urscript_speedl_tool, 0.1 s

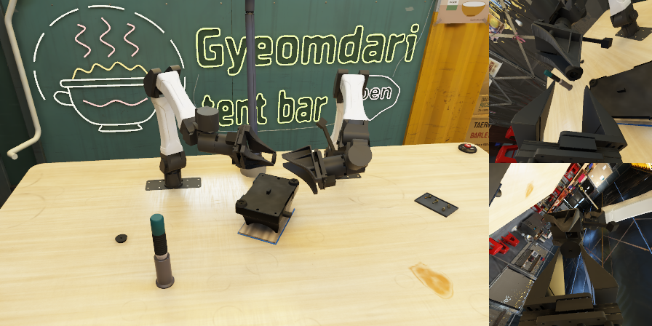R 76 513 930, 97 2 -25, 21 -56 80, 34. L 118 511 916, -98 19 -4, 14 82 55, 52. Camera 761, 0 49 87, 100 -1 0

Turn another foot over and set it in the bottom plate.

speedl(in_tool([0.000, 0.000, 0.000, 0.00, 0.00, 0.00]), a=5) # right
rq_move(154) # right
speedl(in_tool([0.005, -0.001, 0.027, 0.06, 0.04, -0.03]), a=5) # left
rq_move(78) # left
